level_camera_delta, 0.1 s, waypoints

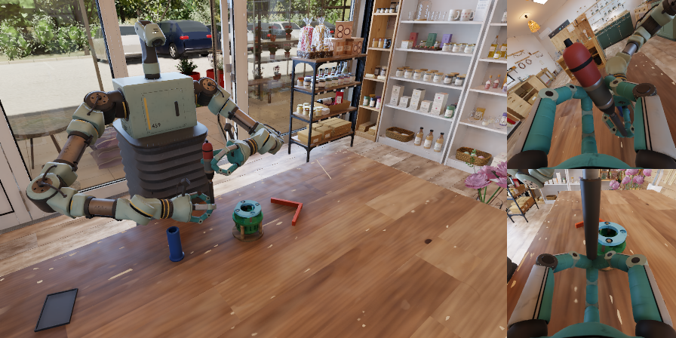R -140 576 846, 82 29 50, 33 47 -82, 0, tips 0 -8 133, 7 6 133, -5 4 132. L -134 414 842, -69 2 -72, -72 -1 69, 20, tips 0 29 147, 6 -11 139, -4 -11 139. Base. Camera 1460, 0 46 89, 100 1 0

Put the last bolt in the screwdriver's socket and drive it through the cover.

R500500500500500500500t501506496i485491486m512495491 L500498500500499499485t500473488i488518487m509514491 B500500500
